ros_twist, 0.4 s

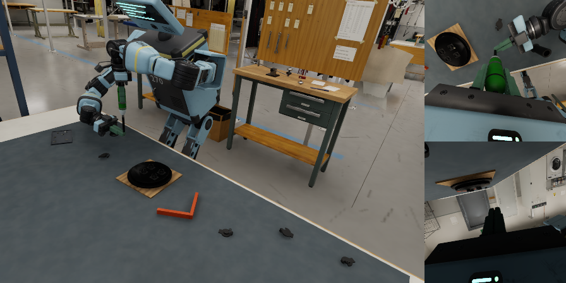R 442 77 873, -25 94 -22, -97 -26 -1, 1. L 440 89 1052, -1 -1 -100, -51 -86 1, 33. Base. Camera 1107 1060 1466, -73 -50 -47, -61 79 10

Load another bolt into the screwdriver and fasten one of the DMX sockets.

right_twist: {linear: {x: 0.001, y: 0.000, z: -0.003}, angular: {x: 0.00, y: 0.00, z: 0.00}}
right_gripper: {position: 0.019}
left_twist: {linear: {x: 0.000, y: 0.000, z: 0.000}, angular: {x: 0.00, y: 0.00, z: 0.00}}
left_gripper: {position: 0.000}
cmd_vel: {linear: {x: 0.000, y: 0.000}, angular: {z: 0.000}}
